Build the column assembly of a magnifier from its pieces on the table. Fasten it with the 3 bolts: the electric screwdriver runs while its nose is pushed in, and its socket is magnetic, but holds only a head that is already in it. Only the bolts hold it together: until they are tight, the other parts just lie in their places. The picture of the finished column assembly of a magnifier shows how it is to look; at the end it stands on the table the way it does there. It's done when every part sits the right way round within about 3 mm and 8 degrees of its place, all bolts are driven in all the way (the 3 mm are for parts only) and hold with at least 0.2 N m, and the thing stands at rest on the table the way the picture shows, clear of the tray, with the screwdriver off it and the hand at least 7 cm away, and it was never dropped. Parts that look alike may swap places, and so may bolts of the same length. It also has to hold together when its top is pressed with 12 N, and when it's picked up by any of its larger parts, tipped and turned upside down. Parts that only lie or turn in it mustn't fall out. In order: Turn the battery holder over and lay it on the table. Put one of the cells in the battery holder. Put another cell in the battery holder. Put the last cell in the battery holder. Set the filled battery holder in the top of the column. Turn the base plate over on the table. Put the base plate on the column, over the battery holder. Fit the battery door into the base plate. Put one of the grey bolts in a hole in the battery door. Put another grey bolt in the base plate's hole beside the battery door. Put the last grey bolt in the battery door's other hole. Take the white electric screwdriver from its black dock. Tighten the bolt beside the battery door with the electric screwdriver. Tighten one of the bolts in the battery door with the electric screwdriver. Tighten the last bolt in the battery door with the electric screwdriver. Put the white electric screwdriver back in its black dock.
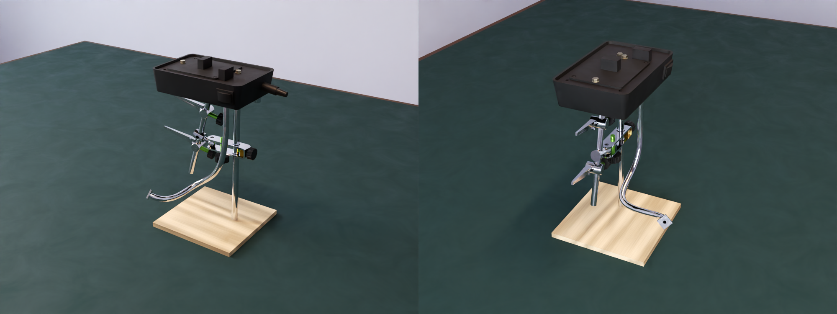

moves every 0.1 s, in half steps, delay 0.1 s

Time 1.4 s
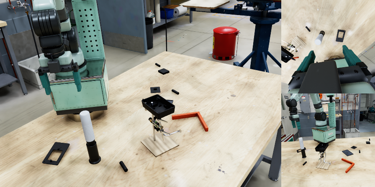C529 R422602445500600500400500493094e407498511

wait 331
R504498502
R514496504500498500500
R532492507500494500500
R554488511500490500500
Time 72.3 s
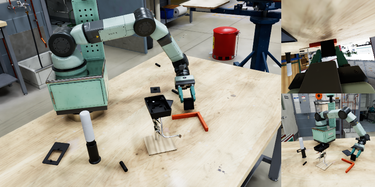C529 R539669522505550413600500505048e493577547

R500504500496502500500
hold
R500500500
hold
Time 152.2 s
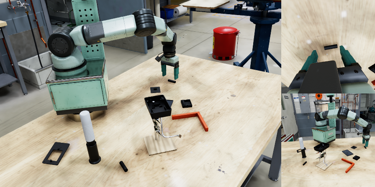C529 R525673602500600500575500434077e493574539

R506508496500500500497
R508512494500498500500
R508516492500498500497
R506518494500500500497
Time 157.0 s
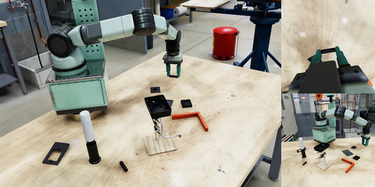C529 R530665589500600500596500471048e492570527

R511484450500448502500e493502452
R513488450500448502500
R513490450500448502500
R513492448500448502500
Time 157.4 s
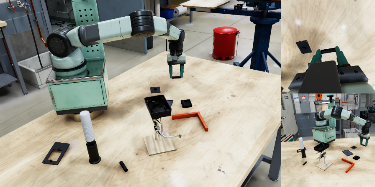C529 R533663578498600500599502510048e490570517

R513494450500450500500
R513496448500448500500
R513498448500448502500e491510462
R511500450498450502500
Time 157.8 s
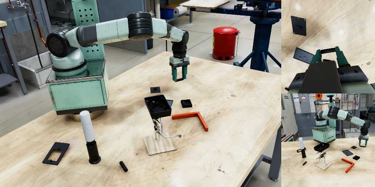C529 R535662567498600499588502547048e489571509

R513502448498448500500
R513504450500448500500
R511506450500448500500
R511508450498448500500e489514470
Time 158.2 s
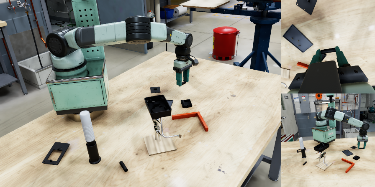C529 R538662556498600498564503577048e487572503

R511510448498448500500
R511514450498450500500
R513516450498450500500
R513518452500450502500
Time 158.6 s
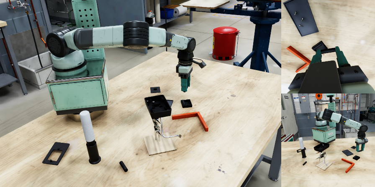C529 R541665545499600496530504595048e485575497

R513522452500452500500e492524476
R511524460498460500500
R507526470498470500500
R504526482500482500500
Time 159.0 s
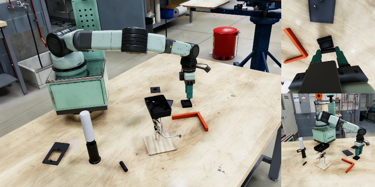C529 R543670536500600495500505600048e483579493

R502524492500492500500
R500518498500496500500
R500510500
hold
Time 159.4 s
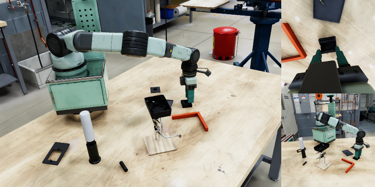C529 R543674535500600495496505600048e483582493

hold
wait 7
R500502500
R500506502
R498508502
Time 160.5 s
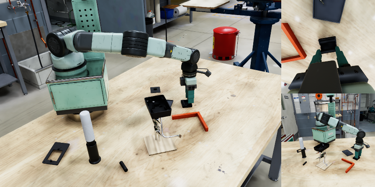C529 R543675535500600495496505600048e483582493

R498506502
R500508502
R500508502
R500508502
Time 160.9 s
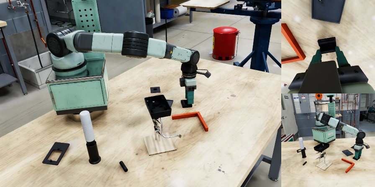C529 R543676535500600495496505600049e484583494

R500510504500500500500
R500512504
hold
hold
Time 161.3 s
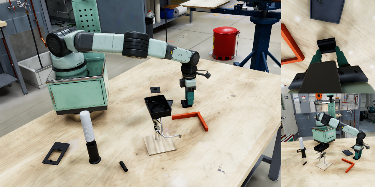C529 R543677536500600495496505600049e484584495

hold
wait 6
R500500500502500500500
R500502498504500500500
R500502498506500500500
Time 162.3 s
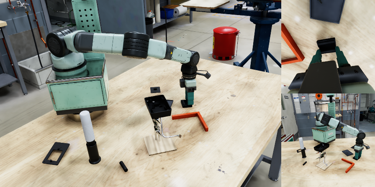C529 R543677536500600496496504600049e484584494

R500502500508500500506
hold
hold
hold
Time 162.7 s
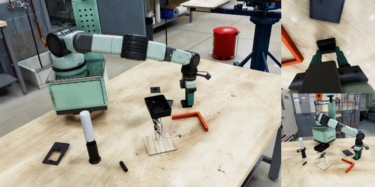C529 R543678536500600500496500600055e483585492

hold
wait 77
R500498498
R500494500
R500488500
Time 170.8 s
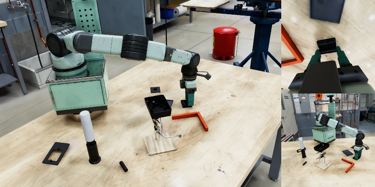C529 R543677535500600500496500600055e483584492

R498478500e496494494
R498468498
R500458492500506500500
R498452480500512502503
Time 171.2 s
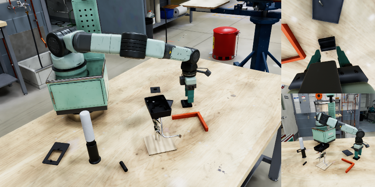C529 R543671535500600500498500600055e482581490

R493444460500520500500
R491440444502530500506
R487438432502538500500e463458455
R481436426500542500500
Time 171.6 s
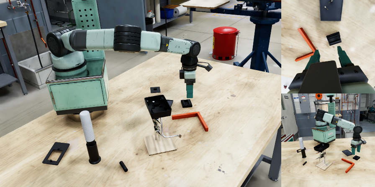C529 R541658524500600501518499598061e475572483

R477432420500544502500
R475432422500544502505e451454459
R473432422500544500500
R473432422500544500500
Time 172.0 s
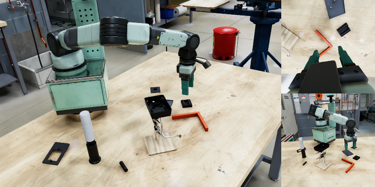C529 R535643507500600501550499587066e464561473

R471432427500544500500
R467432427500546502505
R465434427500546502500e446458477
R463438427500546500503
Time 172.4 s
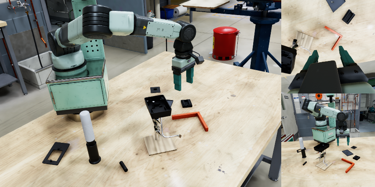C529 R529628490500600501576499565071e452550468

R457450427498546500500
R453462427500548502500
R447478427500552502500
R445488427500554500500e440480481
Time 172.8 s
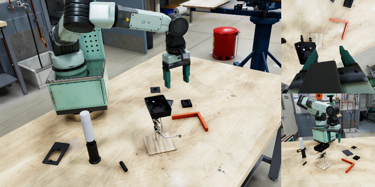C529 R519620475500600500594500533074e440542464

R441494429500554500500
R439498435500552500506
R435500435500552500500
R435500437500552502500
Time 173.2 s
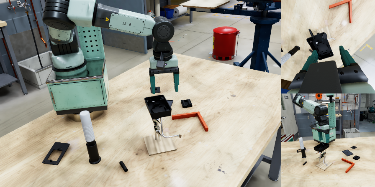C529 R505619460501600500600499493080e426538461

R431502441500552502496e444484495
R429506443500552500500
R431518447500550500500
R431530453500550500500
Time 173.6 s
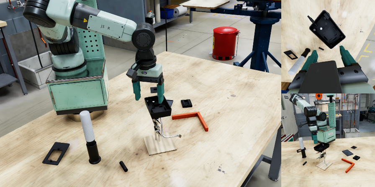C529 R490621447501600500589500455076e414535461

R435548459500546500500
R443564465500540502500
R449578471500534502500e482526480
R456588479500530500500
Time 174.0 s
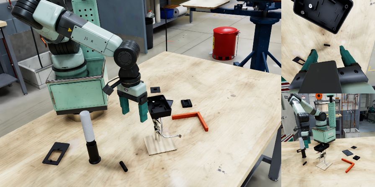C529 R477634439500600501571500429076e408537458

R458594481500528500500
R460594483498526500500e494540476
R462592485498524500500
R462592487500522500500
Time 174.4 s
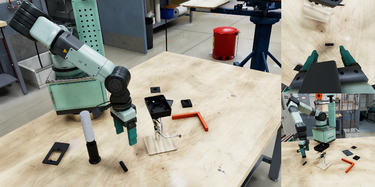C529 R468655435500600500555500417076e406546453

R470580489500518500500
R480568490500514500500
R490550494498508500500
R496534498
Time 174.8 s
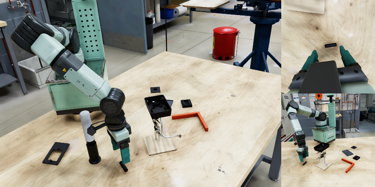C529 R463670434500600500546500411076e408554450

R498520500500500500500
R500512500
hold
hold
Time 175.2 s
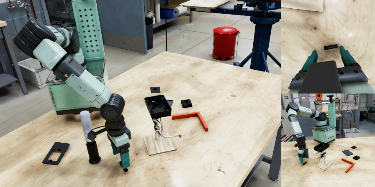C529 R463673434500600500546500411076e409556449

hold
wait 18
R500502498500500500503
R502504498
R504506496500500500497
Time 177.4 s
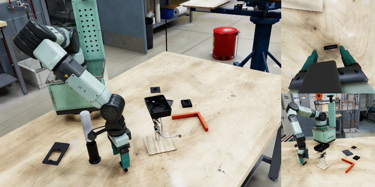C529 R463673433500600500546500411079e409556449

R504510492500500500497
R504516492
R504520494500500500497
R504518494
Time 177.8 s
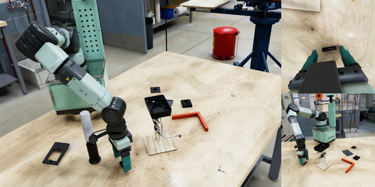C529 R464677432500600500546500411076e410559448

R502512496
R500508500500500500497
Re496506498
R500500500500500500497
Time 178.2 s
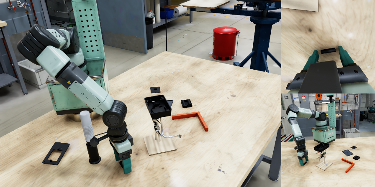C529 R465679431500600500546500411068e410561448

hold
R500500500500500500497
R500500500
R500500500500500500497
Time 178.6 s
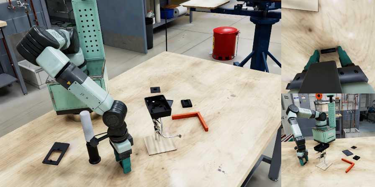C529 R465679431500600500546500411062e410561448

hold
R500500500500500500497
hold
R500500500500500500497
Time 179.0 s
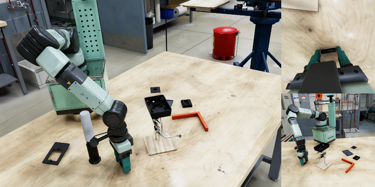C529 R465678431500600500546500411056e410561448

hold
R500500500500500500497
hold
R500500500500500500497
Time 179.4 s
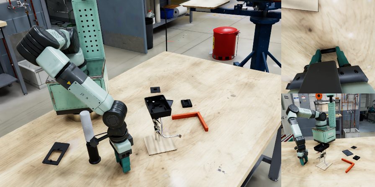C529 R465678431500600500546500411050e410561448

hold
R500500500500500500497
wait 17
R500494500
R500488500
R502478500
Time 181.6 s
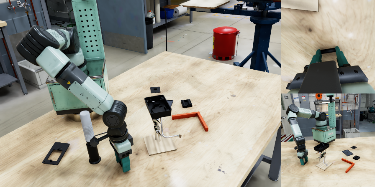C529 R465678431500600500546500411049e410560448

R504466504500498500500
R506450510500492500500
R510436516500486500500
R520422526500480500500e490450518
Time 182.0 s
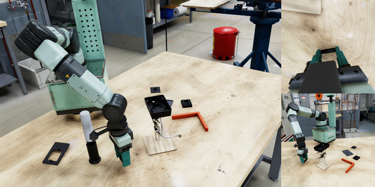C529 R466669433500600500549500413049e408553450

R527414534500476500500
R529410539500472500500
R527410540500470500500
R527410540500470500500
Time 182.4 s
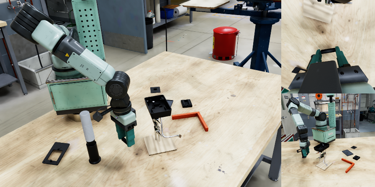C529 R471650440500600500565499424049e407541456

R529408539500470500500e492456526
R531408543500468500500
R533416545500466500500
R539424551500462500500
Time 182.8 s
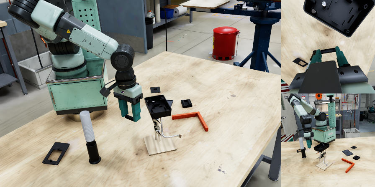C529 R478630449501600499581499441049e407531462

R541436557502458500500
R545454563502452500500
R549472567500450500500e530502501
R551486569500448498500
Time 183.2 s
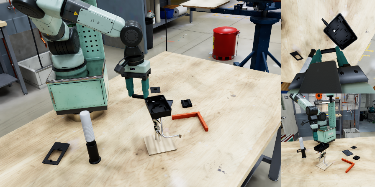C529 R487618462501600500596499471049e412528465

R553494571500446498500
R551504571500448500500
R551512571500448498500
R551526569502448498500
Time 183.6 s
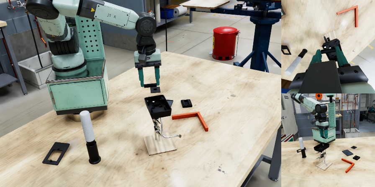C529 R498617478502600500599498511049e423531465

R549542567502450500500e566542491
R549554567500450498500
R549562567500450498500
R549566569502450498500
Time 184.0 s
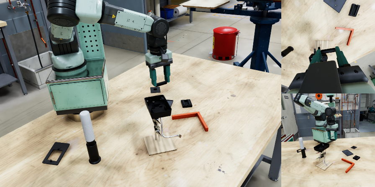C529 R509627493503600501588497548049e438541464

R547564565502452498500
R547564567500450498500e574562515
R547564567500452498500
R547564567500452500500
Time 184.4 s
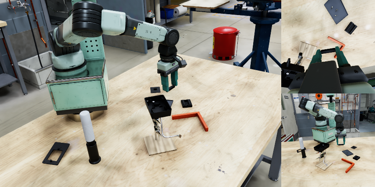C529 R519641507502600503564496577049e454554467

R547566567500450500500
R547566567502450498500
R545566563502452498500
R545564565502452498500e557566545
